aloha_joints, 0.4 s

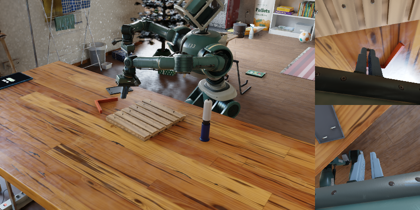R joints 110 69 -100 118 -79 95 -135, 384 -299 891, 0 -1 -100, 7 -100 1, 14. L joints 105 28 -108 92 -83 65 -25, 529 81 841, 19 -16 -97, 98 8 18, 6. Torso joints 253. Base. Camera 965 1601 1592, -34 -82 -45, -93 38 2
[1.834, 0.493, -1.888, 1.600, -1.442, 1.141, -0.432, 0.05, 1.926, 1.198, -1.741, 2.059, -1.385, 1.666, -2.351, 0.13, 0.253, 0.000, 0.000, 0.000]

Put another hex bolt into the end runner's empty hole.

[1.919, 0.558, -2.017, 1.600, -1.516, 1.338, -0.585, 0.00, 1.928, 1.197, -1.740, 2.058, -1.383, 1.668, -2.351, 0.13, 0.252, 0.000, 0.000, 0.000]
